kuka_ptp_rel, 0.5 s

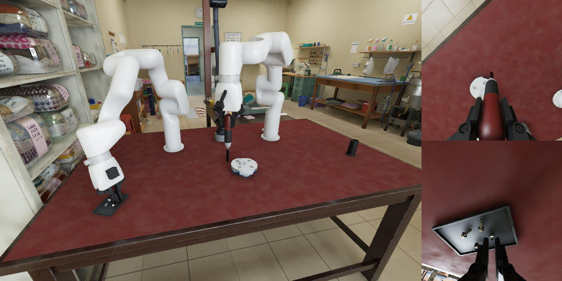R joints -32 23 0 123 26 34 79, 504 -568 34, 18 19 -97, -73 68 0, 10. L joints 45 24 3 76 -1 80 10, 466 -103 286, 0 0 -100, -60 -80 0, 31. Camera 1170 -324 527, -89 19 -41, 21 98 -2

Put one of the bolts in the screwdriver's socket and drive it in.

R: PTP_REL {A1 -0.07, A2 0.35, A3 0.08, A4 0.07, A5 0.23, A6 -0.39, A7 -0.29}
R: GRIP(9.9)
L: GRIP(0.0)
